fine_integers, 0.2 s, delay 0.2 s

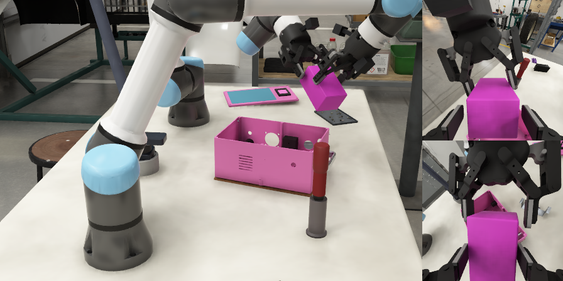R 514 -20 288, -58 24 -78, 68 66 -31, 70. L 480 24 294, 44 -71 -55, -82 -57 8, 85. Camera 427 -1422 690, -14 91 -38, 99 15 -2
51435,-2003,28774,-10721,-22141,500,7001,48040,2410,29403,21447,-10610,10959,8540

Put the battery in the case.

51076,-2020,28781,-10919,-22037,417,5721,46014,6809,31952,21754,-10786,10655,8540
